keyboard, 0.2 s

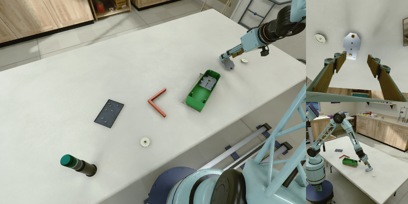R 466 576 718, -17 86 48, -94 0 -34, 80. Base. Head 2 57. Camera 664, 0 84 55, 100 0 0

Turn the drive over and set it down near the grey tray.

> d11 f2 i5 j2
